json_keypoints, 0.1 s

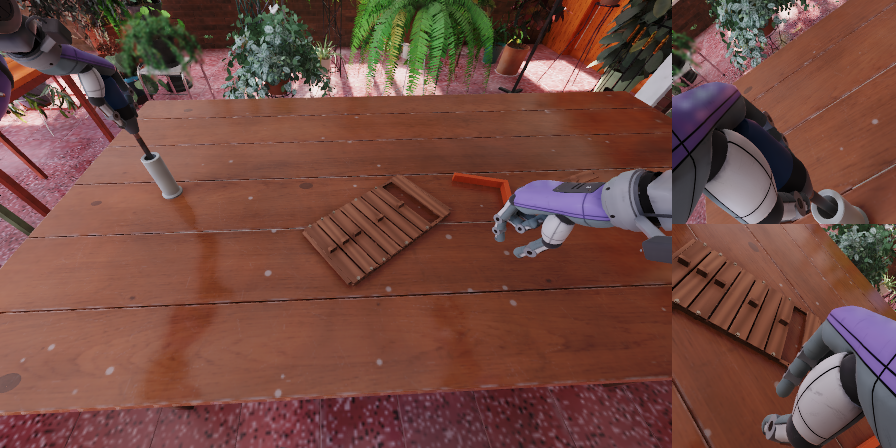R 483 -197 133, 0 0 -100, 71 71 0, 9, tips 15 30 124, 15 64 125, 7 44 74, -10 40 66. L 576 539 205, -3 -4 -100, -96 -26 3, 26, tips 18 -27 124, 21 -69 125, 4 -67 124, -12 -65 122. Base. Head 13 50. Camera 182 17 471, 63 14 -77, 22 -97 0
{"right": {"points": [482.2, -197.1, 252.8, 472.5, -207.2, 132.8, 493.1, -186.6, 132.9], "thumb": [15.2, 29.7, 124.1], "index": [15.3, 63.8, 125.5], "middle": [6.6, 43.7, 73.9], "ring": [-9.9, 40.5, 65.9]}, "left": {"points": [579.1, 543.6, 325.3, 553.8, 532.9, 206.2, 598.3, 544.9, 204.6], "thumb": [17.9, -26.7, 123.7], "index": [20.8, -68.8, 125.1], "middle": [3.7, -66.9, 124.1], "ring": [-12.4, -64.8, 121.8]}, "base": [0.0, 0.0, 0.000], "head": [0.225, 0.874]}

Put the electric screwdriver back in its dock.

{"right": {"points": [482.0, -197.2, 252.9, 472.5, -207.2, 132.8, 492.8, -186.9, 133.0], "thumb": [15.4, 30.3, 124.1], "index": [15.2, 63.1, 125.5], "middle": [6.6, 43.7, 73.5], "ring": [-9.9, 40.7, 65.9]}, "left": {"points": [579.0, 543.5, 301.9, 560.9, 534.6, 182.6, 591.3, 542.8, 181.5], "thumb": [20.0, -60.4, 109.7], "index": [20.1, -49.3, 118.9], "middle": [4.4, -58.8, 121.1]}, "base": [0.1, -0.2, 0.000], "head": [0.223, 0.874]}
